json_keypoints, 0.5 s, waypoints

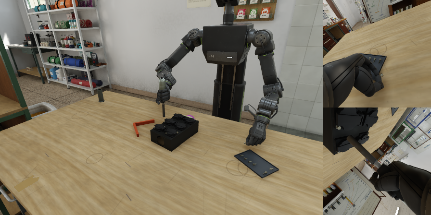R 665 -123 218, 96 -26 -10, 24 96 -16, 0, tips 30 53 86, 17 29 61, 5 26 63, -7 22 60, -18 23 59. L 517 294 27, 10 -33 -94, -95 -30 0, 0, tips 15 -33 91, 16 -45 91, 5 -37 57, -8 -35 50, -18 -34 45. Base. Camera 1338 426 577, -72 -55 -42, -59 81 -5
{"right": {"points": [549.6, -92.6, 229.9, 662.5, -133.0, 219.6, 667.3, -113.8, 216.5], "thumb": [30.0, 53.1, 86.0], "index": [16.5, 29.2, 60.9], "middle": [4.7, 26.2, 62.7], "ring": [-7.2, 22.3, 59.6], "little": [-18.0, 22.6, 58.6]}, "left": {"points": [504.3, 333.5, 139.4, 507.3, 291.5, 26.6, 526.4, 297.4, 26.6], "thumb": [15.4, -32.6, 90.6], "index": [15.9, -44.5, 91.0], "middle": [5.3, -37.1, 56.8], "ring": [-8.4, -35.2, 49.9], "little": [-18.3, -34.3, 45.5]}, "base": [0.0, 0.0, 0.000]}

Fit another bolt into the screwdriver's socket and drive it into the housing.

{"right": {"points": [549.2, -92.7, 230.9, 662.1, -133.1, 220.1, 666.9, -113.9, 217.0], "thumb": [28.7, 54.8, 85.2], "index": [16.3, 36.3, 44.0], "middle": [3.8, 38.2, 46.7], "ring": [-9.1, 37.0, 44.6], "little": [-18.8, 34.3, 36.7]}, "left": {"points": [405.9, 264.0, 135.7, 418.4, 223.7, 22.9, 435.7, 233.9, 23.0], "thumb": [14.4, -35.6, 89.6], "index": [16.3, -42.4, 89.7], "middle": [5.3, -37.1, 56.9], "ring": [-8.4, -35.5, 49.2], "little": [-17.9, -34.3, 44.7]}, "base": [0.0, 0.1, 0.000]}
